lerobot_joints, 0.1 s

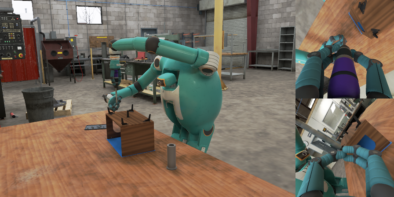R joints 13 54 -17 95 -34 62 -134, 399 -192 940, 17 99 0, 60 -10 -79, 0, tips 0 -4 128, 12 4 130, -12 4 130. L joints 123 4 -83 55 -66 88 115, 405 -196 1079, 2 -1 -100, 77 64 1, 21, tips 0 20 144, 12 -20 146, -12 -18 146. Torso joints 484. Base. Camera 1099 1338 1319, -51 -84 -20, -85 52 -3
{"right_j1.pos": 13.4, "right_j2.pos": 53.6, "right_j3.pos": -17.0, "right_j4.pos": 95.5, "right_j5.pos": -34.5, "right_j6.pos": 61.9, "right_j7.pos": -133.7, "right_grip.pos": 0, "right_thumb_x.pos": 0.0, "right_thumb_y.pos": -4.4, "right_thumb_z.pos": 128.3, "right_index_x.pos": 11.5, "right_index_y.pos": 3.6, "right_index_z.pos": 129.8, "right_middle_x.pos": -11.5, "right_middle_y.pos": 3.5, "right_middle_z.pos": 129.7, "left_j1.pos": 123.5, "left_j2.pos": 4.2, "left_j3.pos": -82.9, "left_j4.pos": 54.5, "left_j5.pos": -65.6, "left_j6.pos": 87.7, "left_j7.pos": 114.6, "left_grip.pos": 17, "left_thumb_x.pos": 0.0, "left_thumb_y.pos": 19.6, "left_thumb_z.pos": 144.3, "left_index_x.pos": 11.5, "left_index_y.pos": -19.5, "left_index_z.pos": 146.0, "left_middle_x.pos": -11.5, "left_middle_y.pos": -18.1, "left_middle_z.pos": 145.6, "t1.pos": 484.5, "forward.pos": 0.0, "left.pos": 0.0, "turn_left.pos": 0.0}

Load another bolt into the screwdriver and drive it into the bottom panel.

{"right_j1.pos": 13.4, "right_j2.pos": 53.6, "right_j3.pos": -17.0, "right_j4.pos": 95.5, "right_j5.pos": -34.5, "right_j6.pos": 61.8, "right_j7.pos": -133.7, "right_grip.pos": 0, "right_thumb_x.pos": 0.0, "right_thumb_y.pos": -1.5, "right_thumb_z.pos": 126.5, "right_index_x.pos": 11.5, "right_index_y.pos": 0.9, "right_index_z.pos": 127.9, "right_middle_x.pos": -11.5, "right_middle_y.pos": 1.6, "right_middle_z.pos": 128.4, "left_j1.pos": 123.2, "left_j2.pos": 4.2, "left_j3.pos": -82.8, "left_j4.pos": 54.7, "left_j5.pos": -65.9, "left_j6.pos": 87.6, "left_j7.pos": 112.7, "left_grip.pos": 5, "left_thumb_x.pos": 0.0, "left_thumb_y.pos": -10.2, "left_thumb_z.pos": 129.1, "left_index_x.pos": 11.5, "left_index_y.pos": 5.2, "left_index_z.pos": 135.0, "left_middle_x.pos": -11.5, "left_middle_y.pos": 4.0, "left_middle_z.pos": 136.4, "t1.pos": 484.6, "forward.pos": -0.1, "left.pos": 0.1, "turn_left.pos": 0.0}
